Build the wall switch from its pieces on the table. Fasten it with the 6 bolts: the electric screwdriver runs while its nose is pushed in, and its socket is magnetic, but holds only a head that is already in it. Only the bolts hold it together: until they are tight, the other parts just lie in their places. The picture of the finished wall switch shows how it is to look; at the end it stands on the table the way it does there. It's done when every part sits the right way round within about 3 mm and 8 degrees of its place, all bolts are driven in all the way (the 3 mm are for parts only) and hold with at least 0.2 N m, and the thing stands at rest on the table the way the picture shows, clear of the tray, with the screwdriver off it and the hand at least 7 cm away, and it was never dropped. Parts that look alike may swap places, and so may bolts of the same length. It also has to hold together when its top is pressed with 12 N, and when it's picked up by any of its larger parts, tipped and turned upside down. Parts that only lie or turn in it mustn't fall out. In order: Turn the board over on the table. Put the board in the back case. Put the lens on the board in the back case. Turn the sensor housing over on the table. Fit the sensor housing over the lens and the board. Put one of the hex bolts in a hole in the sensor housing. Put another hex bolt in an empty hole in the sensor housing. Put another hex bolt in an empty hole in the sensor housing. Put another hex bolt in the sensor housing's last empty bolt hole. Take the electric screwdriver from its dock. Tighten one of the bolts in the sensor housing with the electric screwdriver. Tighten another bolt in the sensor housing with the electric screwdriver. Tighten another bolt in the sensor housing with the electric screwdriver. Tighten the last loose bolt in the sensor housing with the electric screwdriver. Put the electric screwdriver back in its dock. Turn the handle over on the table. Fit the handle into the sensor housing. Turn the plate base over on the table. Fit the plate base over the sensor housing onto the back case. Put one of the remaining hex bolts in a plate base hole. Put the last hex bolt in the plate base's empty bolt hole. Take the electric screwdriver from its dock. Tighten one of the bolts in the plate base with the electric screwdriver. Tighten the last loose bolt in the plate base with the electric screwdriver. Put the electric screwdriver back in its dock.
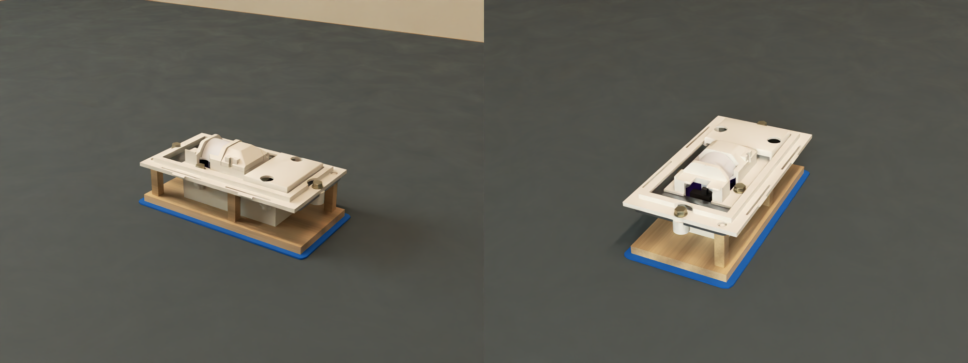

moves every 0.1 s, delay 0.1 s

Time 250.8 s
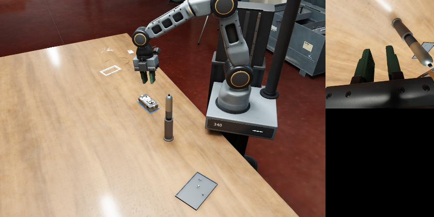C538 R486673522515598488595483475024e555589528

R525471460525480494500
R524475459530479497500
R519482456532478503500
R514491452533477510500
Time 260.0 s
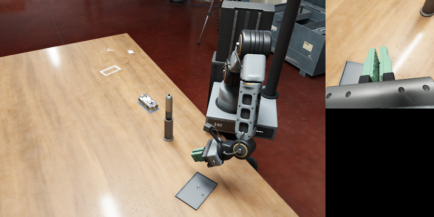C538 R527703450423554535542501591007e571602479

R486463545499519496500
R490467548499520495500
R494471552498521493500
R498473554498521492500
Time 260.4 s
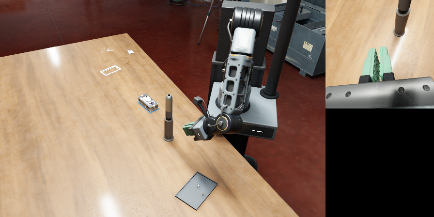C538 R521687470440560553565499576006e569592497

R504477556496522490500
R509481556494524487500
R516485555491526484500
R522489552487528482500
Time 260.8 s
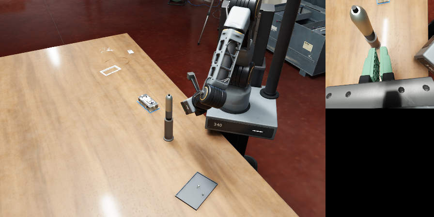C538 R523679490465570563583493555006e572587513

R525497542480529481500
R523504532474531481500
R511509517470530486500
R497512507467530492500
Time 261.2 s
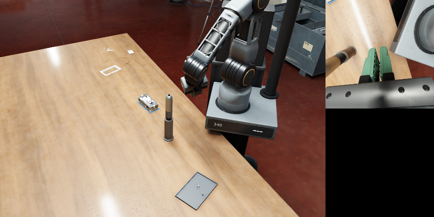C538 R532678509511589545595478521006e583585529

R477514504468530500500
R461516507471530506500
R452517515477528510500
R450517522484526511500
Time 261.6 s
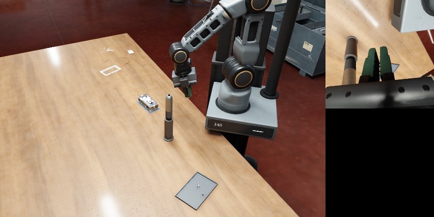C538 R525684512523597491596476488006e581585526

R453520530490524511500
R456523536494523510500
R461524541498521509500
R465525545500520508500
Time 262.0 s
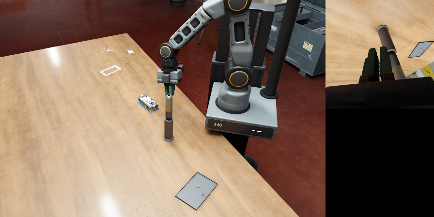C538 R505692524500595468590486458006e565587529

R472527546501519507500
R479530548502519505500
R486533549504518504500
R491535548505516503500
